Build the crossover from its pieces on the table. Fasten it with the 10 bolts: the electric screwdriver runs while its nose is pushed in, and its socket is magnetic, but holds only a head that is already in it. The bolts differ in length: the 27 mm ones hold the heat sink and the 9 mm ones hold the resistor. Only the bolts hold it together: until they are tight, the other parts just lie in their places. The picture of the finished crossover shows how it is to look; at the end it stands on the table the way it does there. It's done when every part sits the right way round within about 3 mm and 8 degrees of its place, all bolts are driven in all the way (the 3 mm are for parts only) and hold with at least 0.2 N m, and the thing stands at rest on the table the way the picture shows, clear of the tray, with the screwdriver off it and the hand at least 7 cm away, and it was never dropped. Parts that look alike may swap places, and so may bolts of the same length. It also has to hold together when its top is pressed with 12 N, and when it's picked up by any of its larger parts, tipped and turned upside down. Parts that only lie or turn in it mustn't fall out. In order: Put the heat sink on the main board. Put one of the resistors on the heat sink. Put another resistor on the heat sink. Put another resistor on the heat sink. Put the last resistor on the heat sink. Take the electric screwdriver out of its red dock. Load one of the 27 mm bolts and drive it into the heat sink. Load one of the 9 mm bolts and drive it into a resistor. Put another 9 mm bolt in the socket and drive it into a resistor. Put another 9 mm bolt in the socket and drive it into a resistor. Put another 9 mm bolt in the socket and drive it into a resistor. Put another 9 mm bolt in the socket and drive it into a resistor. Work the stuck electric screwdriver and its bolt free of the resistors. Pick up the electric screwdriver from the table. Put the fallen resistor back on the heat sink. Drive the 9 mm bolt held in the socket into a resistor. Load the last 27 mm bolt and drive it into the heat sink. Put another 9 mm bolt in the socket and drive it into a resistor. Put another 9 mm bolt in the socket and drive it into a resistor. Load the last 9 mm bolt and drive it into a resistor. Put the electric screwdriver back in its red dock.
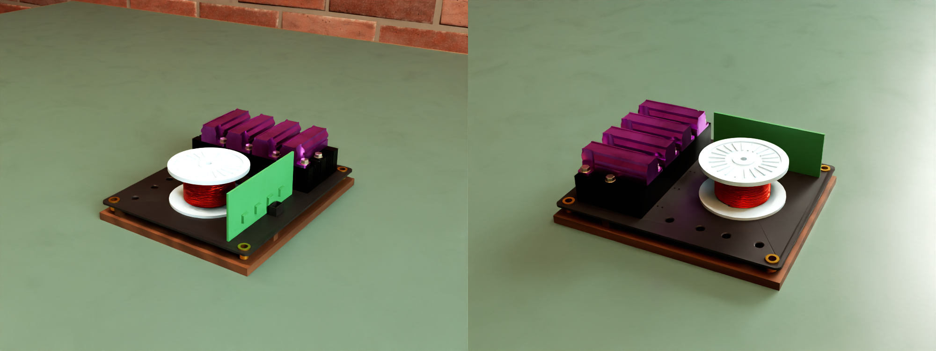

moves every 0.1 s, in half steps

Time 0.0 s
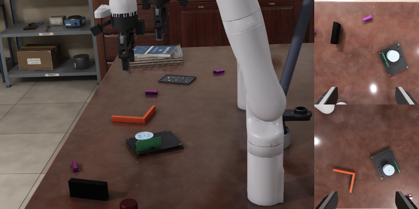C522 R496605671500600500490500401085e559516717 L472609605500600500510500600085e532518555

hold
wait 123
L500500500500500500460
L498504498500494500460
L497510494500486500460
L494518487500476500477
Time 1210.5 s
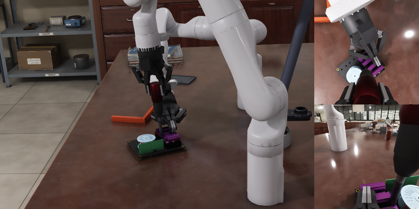C522 R501675643515530406401499484000e499621790 L489642641509599507594494466037e520525578

hold
hold
hold
hold
hold
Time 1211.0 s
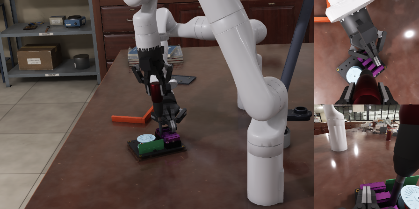C522 R501675643515530406401499484000e499621790 L489642641508599507594494466037e520525578

hold
hold
hold
hold
hold
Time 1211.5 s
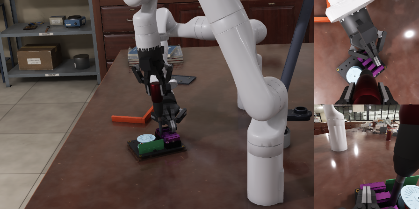C522 R501675643515530406401499484000e499620790 L489642641508599507594494466037e520525578

hold
hold
hold
hold
hold
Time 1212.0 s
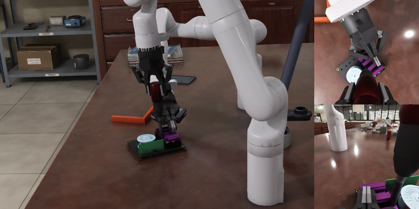C522 R501675643515530406401499484000e499620790 L489642641509599507594494466037e520525578

hold
hold
hold
hold
hold
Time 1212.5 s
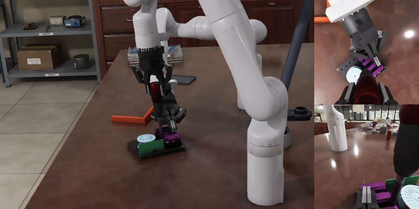C522 R501675643515530406401499484000e499620790 L489642641509599507594494466037e520525578

hold
hold
hold
hold
hold
